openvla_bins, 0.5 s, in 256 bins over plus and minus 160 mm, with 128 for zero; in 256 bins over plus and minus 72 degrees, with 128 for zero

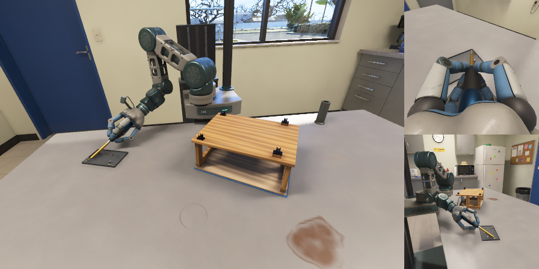R -379 11 785, -59 73 -35, -30 20 93, 19, tips 0 -19 155, 19 0 155, 0 19 155, -19 0 155. Base. Camera 448, -4 -86 -51

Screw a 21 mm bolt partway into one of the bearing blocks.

124 130 125 128 128 128 7 128 128 128 128 128 129 128 128 128 128 128 128 128 128 128
